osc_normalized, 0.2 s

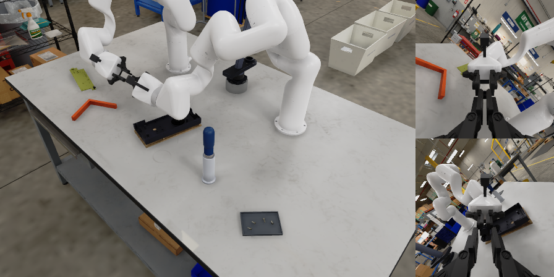R 430 -223 159, 0 100 0, 71 0 -71, 22. L 429 -160 157, 0 -100 0, -71 0 70, 5. Camera 1011 800 818, -54 -52 -66, -70 72 0

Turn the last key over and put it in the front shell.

[0.001, -0.126, -0.007, -0.053, 0.086, -0.006, -0.40, 0.006, 0.097, -0.028, 0.151, 0.051, 0.003, 1.00]
